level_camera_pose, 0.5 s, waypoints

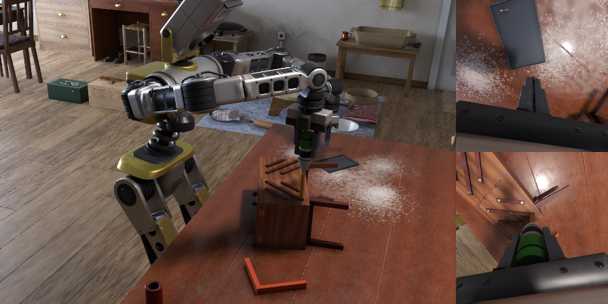R 223 587 1309, 0 100 0, 86 0 -51, 37. L 378 771 1809, 0 100 0, 7 0 -100, 2. Base. Camera 885, 1 41 91, 100 -2 0
R556647577500600500586500449037 L595693702500600500507500400002 B500500500

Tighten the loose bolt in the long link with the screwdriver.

R556648577499600500586501449000 L590687697500600500446500416000 B499500500
